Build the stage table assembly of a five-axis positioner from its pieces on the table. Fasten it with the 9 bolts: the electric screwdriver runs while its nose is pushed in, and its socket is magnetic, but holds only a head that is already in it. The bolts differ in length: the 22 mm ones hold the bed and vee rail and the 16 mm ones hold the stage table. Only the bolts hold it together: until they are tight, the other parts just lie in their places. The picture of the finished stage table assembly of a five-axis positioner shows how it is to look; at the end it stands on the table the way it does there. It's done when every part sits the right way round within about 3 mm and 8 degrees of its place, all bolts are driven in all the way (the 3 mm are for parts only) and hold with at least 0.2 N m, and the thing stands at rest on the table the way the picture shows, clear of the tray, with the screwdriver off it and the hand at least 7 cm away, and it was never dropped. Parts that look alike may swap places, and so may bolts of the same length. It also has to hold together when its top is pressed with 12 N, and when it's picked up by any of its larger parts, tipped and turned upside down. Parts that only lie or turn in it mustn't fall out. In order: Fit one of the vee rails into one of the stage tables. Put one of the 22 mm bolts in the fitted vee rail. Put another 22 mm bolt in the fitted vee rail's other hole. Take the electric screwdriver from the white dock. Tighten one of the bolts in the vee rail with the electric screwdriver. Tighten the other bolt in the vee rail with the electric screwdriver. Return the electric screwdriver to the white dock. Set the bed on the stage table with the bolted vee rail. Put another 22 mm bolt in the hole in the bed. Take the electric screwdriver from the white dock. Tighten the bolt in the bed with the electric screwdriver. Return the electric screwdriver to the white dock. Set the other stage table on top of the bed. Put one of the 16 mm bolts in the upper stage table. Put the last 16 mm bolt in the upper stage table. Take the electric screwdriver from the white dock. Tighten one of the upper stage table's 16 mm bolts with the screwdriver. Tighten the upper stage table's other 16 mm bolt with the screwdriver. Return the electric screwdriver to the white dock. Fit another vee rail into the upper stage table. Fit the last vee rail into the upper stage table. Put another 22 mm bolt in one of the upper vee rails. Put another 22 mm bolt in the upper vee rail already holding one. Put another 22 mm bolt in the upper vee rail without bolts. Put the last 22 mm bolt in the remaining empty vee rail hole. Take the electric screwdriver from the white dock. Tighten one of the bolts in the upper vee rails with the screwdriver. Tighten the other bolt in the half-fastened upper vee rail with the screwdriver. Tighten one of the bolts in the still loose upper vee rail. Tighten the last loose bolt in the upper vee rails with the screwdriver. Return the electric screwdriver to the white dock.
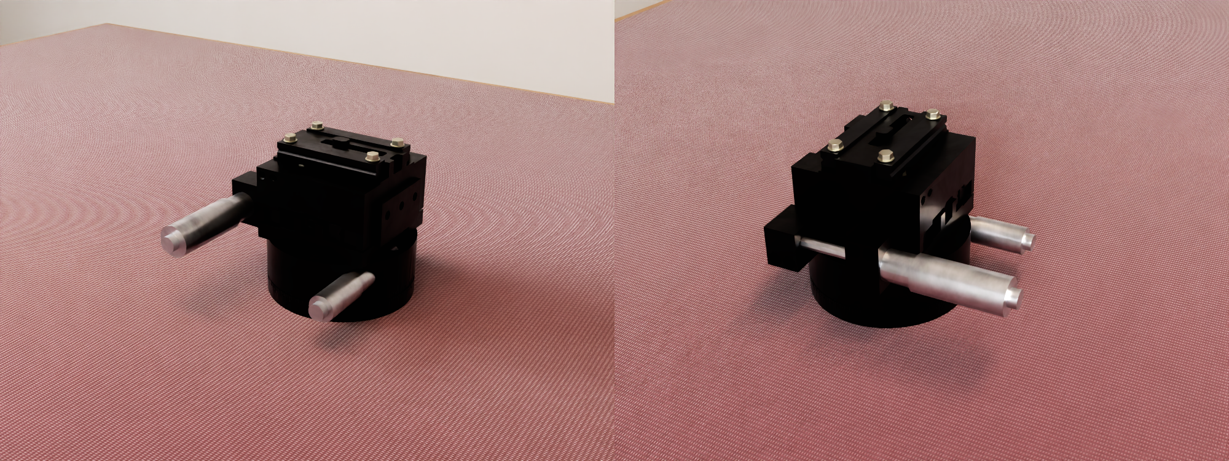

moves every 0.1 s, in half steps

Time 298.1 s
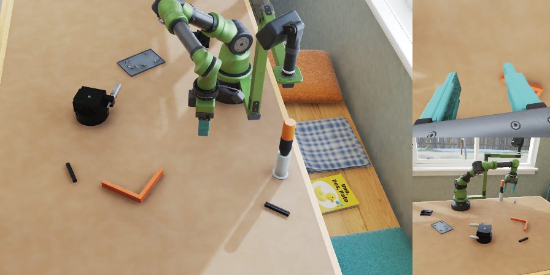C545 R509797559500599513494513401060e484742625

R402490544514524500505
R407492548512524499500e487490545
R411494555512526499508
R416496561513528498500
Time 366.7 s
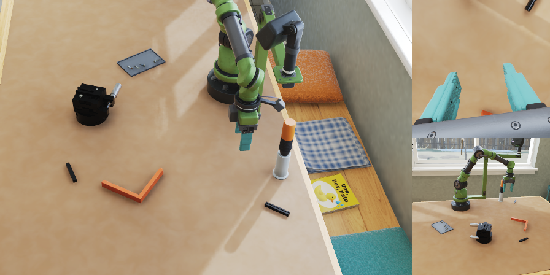C545 R539805552500600500513500401059e518722622

Re449524488
Re447528485
Re447532485
Re447538482
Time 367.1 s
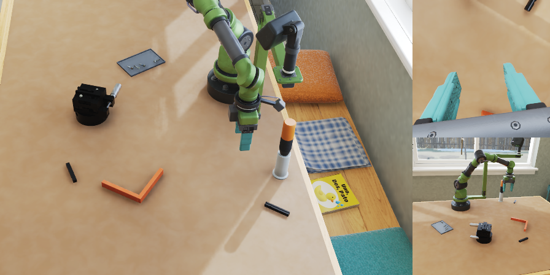C545 R539805552500600500513500401059e507728620

Re446542481
Re449548478
Re453552476
Re457554476
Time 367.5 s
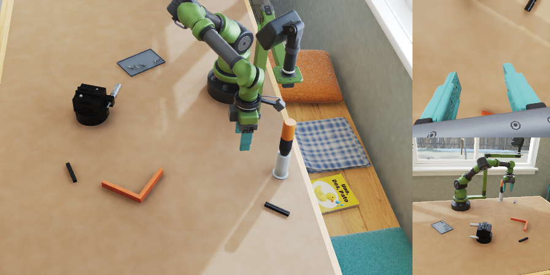C545 R539805552500600500513500401059e495738615

Re462558475
Re467556476
hold
hold
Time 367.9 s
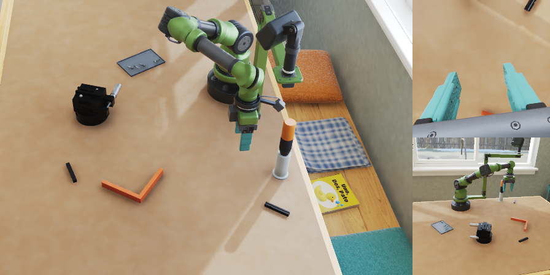C545 R539805552500600500513500401059e489748611

hold
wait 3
R503500501
R510500501
R521502503
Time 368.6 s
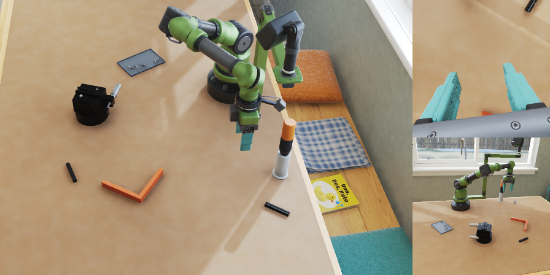C545 R540805552500600500513500401059e489748611

R538502506e512506482
R553502508
R563504508
R566504509
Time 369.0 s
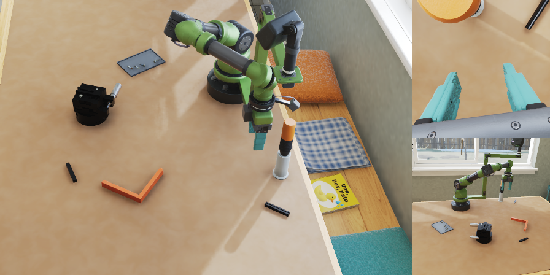C545 R551806553499600500513500401059e494748606

R564504510e529506471
R559502509
R553502508501500497500
R547500505
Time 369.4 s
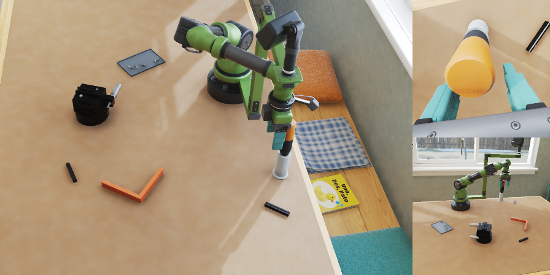C545 R564806555500600500513500401059e501749601

R539500505
R531500503
R523502502
R516502502
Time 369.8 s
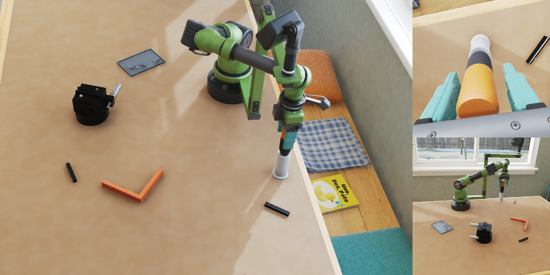C545 R571806556500600500513500401059e505749598

hold
hold
hold
hold
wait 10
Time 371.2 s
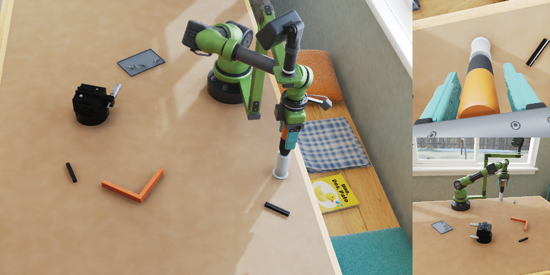C545 R572806556500600500513500401059e506749598

R501504502
R499508503
R499512503
R500512500e496512493
